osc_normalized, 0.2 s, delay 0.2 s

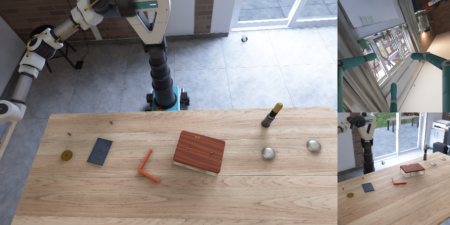R 751 -785 1147, 78 -62 2, 36 48 80, 90, tips 0 -51 200, 44 26 199, -44 26 200. Base. Camera 937 162 1808, -49 -8 -86, -2 100 -9

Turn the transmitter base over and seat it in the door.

[-0.144, -0.088, -0.247, 0.060, 0.241, -0.131, -0.03, 0.000, 0.000, 0.000, 0.000, 0.000, 0.000, 0.000, 0.000, 0.000, 0.000, 0.000, 0.000]
